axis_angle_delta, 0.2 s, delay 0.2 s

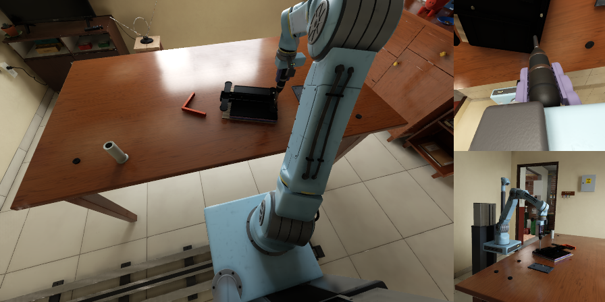R 557 -186 203, 1 0 -100, 0 -100 0, 33. Base. Camera 8 168 624, 52 -13 -84, -24 -97 0

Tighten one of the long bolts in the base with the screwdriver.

position: 0.0 0.0 0.1; rotation: -0.99 -0.09 0.07 0.1; gripper: 0.0
